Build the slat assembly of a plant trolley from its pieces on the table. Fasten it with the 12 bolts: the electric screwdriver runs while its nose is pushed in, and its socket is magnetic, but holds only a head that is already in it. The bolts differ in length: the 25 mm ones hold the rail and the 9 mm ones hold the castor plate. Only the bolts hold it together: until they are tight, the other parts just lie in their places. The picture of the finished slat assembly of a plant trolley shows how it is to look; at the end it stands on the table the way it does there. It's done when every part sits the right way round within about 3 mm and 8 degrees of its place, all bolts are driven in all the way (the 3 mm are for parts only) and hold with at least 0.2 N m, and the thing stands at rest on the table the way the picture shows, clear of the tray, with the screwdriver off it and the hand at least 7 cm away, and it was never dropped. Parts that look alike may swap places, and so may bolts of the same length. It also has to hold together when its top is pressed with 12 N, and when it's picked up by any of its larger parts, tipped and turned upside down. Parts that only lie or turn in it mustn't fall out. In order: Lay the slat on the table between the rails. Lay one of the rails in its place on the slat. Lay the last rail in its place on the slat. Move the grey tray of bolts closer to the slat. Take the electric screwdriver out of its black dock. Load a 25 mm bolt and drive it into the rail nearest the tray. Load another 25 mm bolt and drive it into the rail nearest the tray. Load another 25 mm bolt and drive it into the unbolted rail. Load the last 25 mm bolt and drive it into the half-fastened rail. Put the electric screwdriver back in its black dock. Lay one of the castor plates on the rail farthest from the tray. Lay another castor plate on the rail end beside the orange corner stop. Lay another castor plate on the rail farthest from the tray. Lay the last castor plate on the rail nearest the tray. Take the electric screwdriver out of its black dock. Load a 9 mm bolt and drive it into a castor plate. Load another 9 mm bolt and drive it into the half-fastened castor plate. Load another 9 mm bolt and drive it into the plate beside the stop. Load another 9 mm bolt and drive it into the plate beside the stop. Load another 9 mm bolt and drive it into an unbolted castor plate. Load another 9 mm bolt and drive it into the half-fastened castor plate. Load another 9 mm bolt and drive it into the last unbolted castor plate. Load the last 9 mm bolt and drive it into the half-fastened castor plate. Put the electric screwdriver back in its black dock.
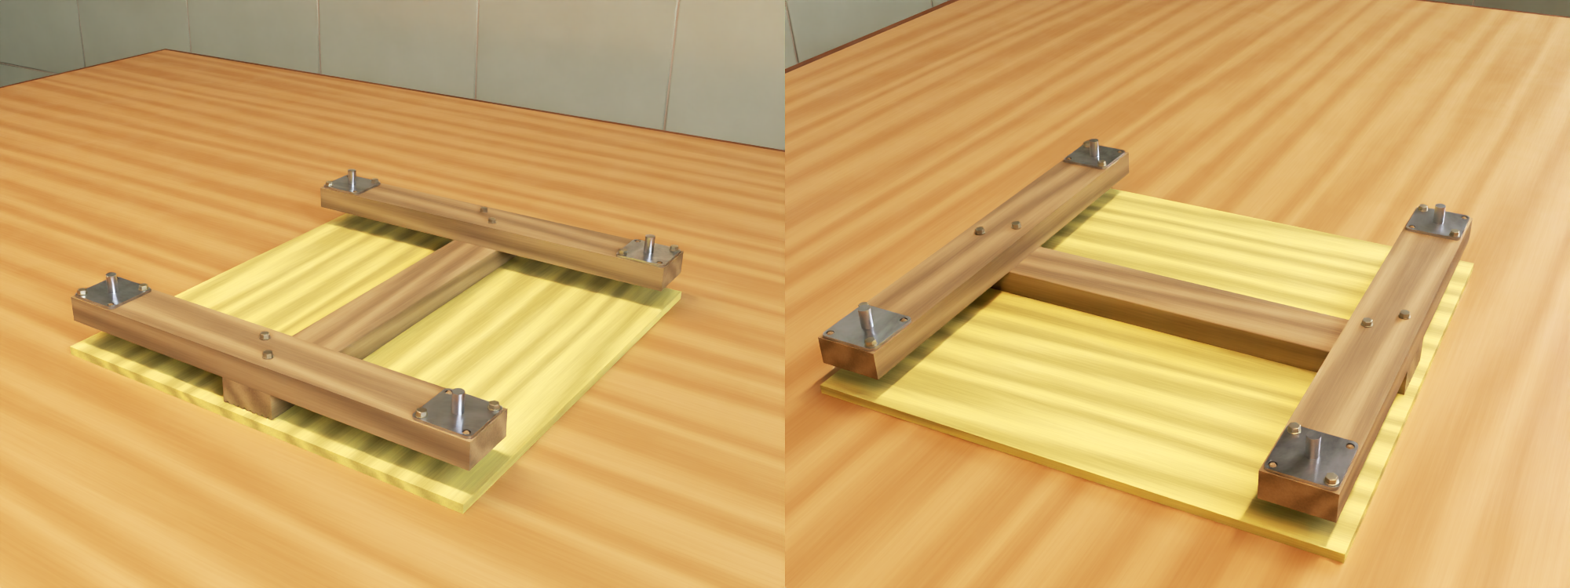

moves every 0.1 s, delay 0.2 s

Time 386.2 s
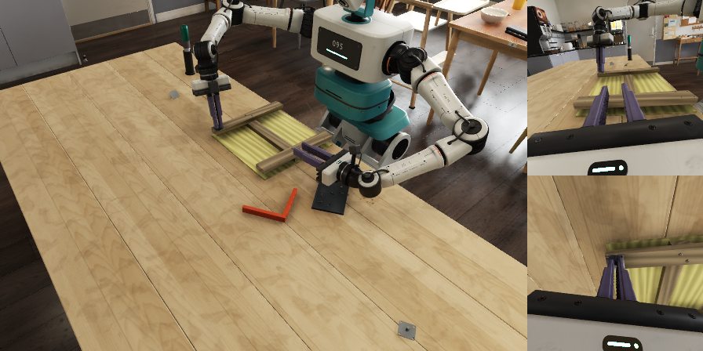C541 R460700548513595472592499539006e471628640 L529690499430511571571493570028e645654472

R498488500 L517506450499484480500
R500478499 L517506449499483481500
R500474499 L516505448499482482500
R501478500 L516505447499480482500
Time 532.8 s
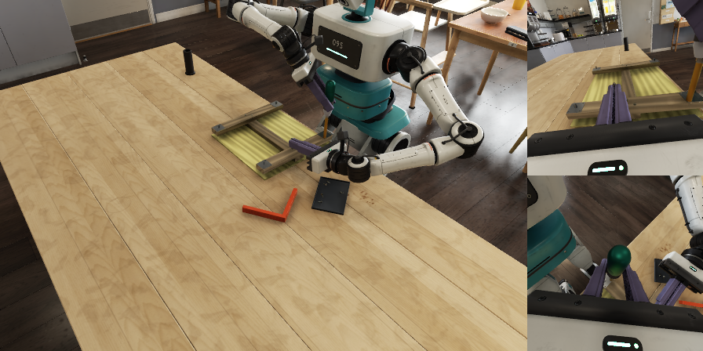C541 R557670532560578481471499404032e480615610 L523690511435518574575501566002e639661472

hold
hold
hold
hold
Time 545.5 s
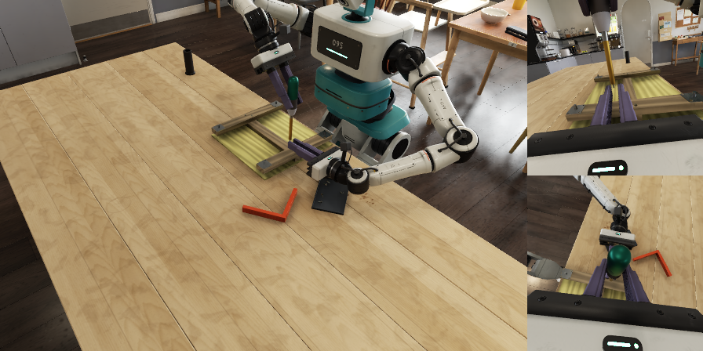C541 R522655509542578455427500432032e481609613 L524690509434506575575502566013e640664473

R465516478 L511511479471497490495
R476516483 L512511476468498488500
R488514491 L513511474467500487500
R496508496 L514510472466501486500
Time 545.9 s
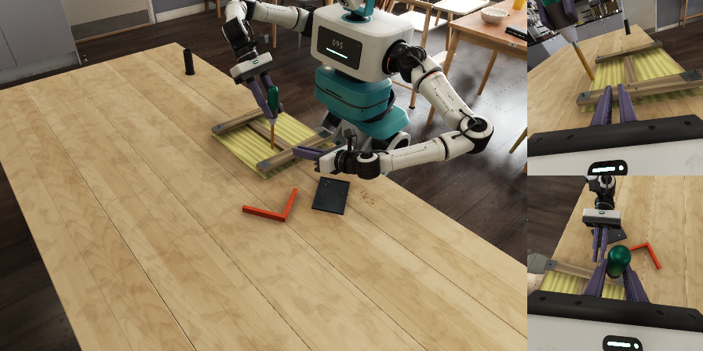C541 R506661500543578455427501431032e482616604 L528694501434541563574518565013e646652472

L513510471467502485500
L514509471468503483500e483488493
L515509471468504482500
L515508470469505481500
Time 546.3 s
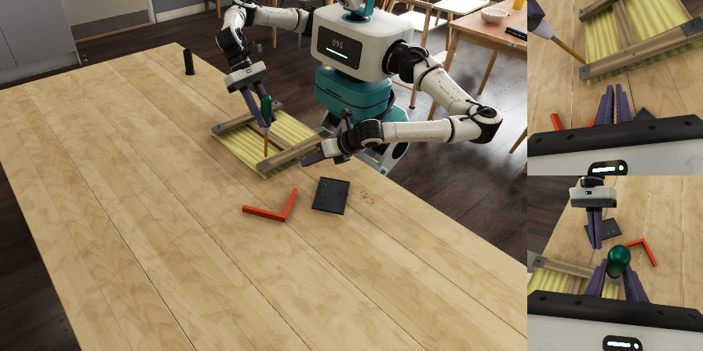C541 R504664498542578455427500432032e482617604 L533698491446575538579531553006e645647471

L514508470470505479500
L514508471471506477500
L514507473473506477500
L513507477477505479500
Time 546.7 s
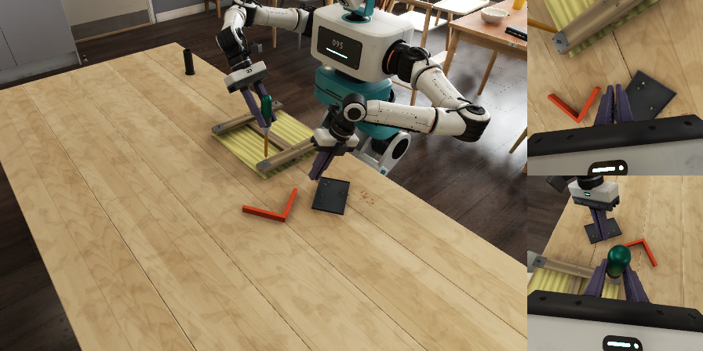C541 R505664498542578455427500432032e482617604 L540701476475597494592525531006e628643467

L511507481481505481500
L508505487487504485500
L504504492492502491500
L502503497496501496500
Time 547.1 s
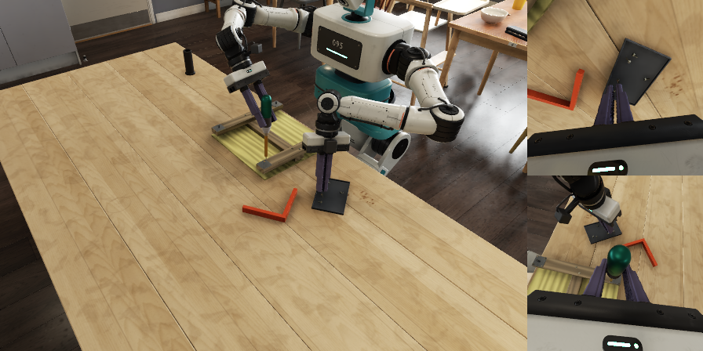C541 R505664498542578455427500432032e482617604 L545704466502593463598505518006e614643467

hold
hold
hold
hold
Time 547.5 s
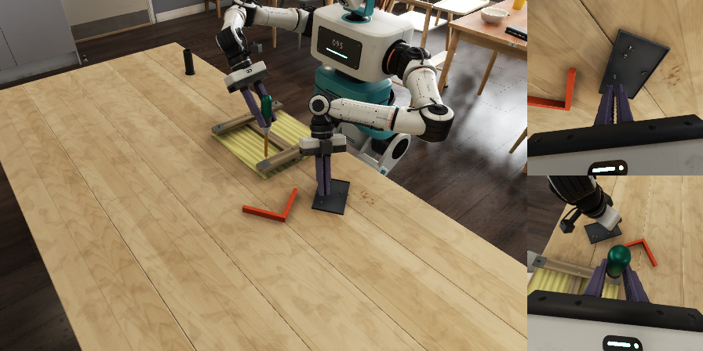C541 R505664498542578455427500432032e482617604 L545705465507591458599500517006e612643467

L500500500
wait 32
L500501500
R499502500 L501504502500499500500
R499504500 L501506503500498500500
R499504500 L501507503
R499503500 L501506501
